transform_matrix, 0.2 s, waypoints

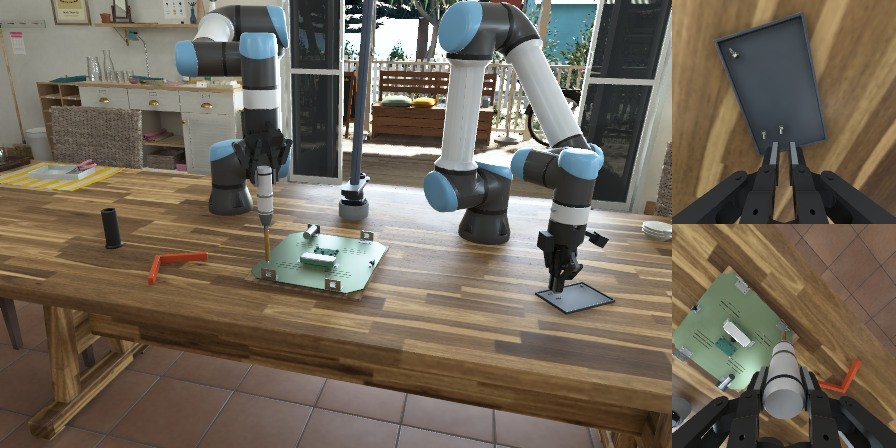R 521 -90 1033, 0 0 -100, 68 -73 0, 35. L 426 573 813, 0 1 -100, 93 37 1, 10. Camera 1522 347 1338, -90 -24 -37, -26 96 1
right matrix: 0.733 0.680 0.004 0.521 0.680 -0.733 -0.002 -0.090 0.001 0.004 -1.000 1.033; gripper: 0.035
left matrix: -0.371 0.929 0.003 0.426 0.929 0.371 0.006 0.573 0.004 0.005 -1.000 0.813; gripper: 0.010

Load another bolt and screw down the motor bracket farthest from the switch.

right matrix: 0.733 0.680 0.005 0.521 0.680 -0.733 0.001 -0.092 0.004 0.003 -1.000 1.032; gripper: 0.023
left matrix: -0.363 0.932 0.003 0.425 0.932 0.363 0.006 0.572 0.004 0.005 -1.000 0.811; gripper: 0.013
